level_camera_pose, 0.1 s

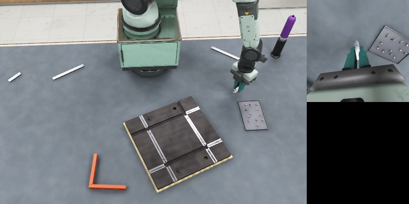R 369 1022 814, 1 100 -1, 63 -1 -77, 13. Camera 1071, 0 81 58, 100 0 0
R592755454501600499563499423013

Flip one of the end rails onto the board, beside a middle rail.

R581752448501600498561498421000
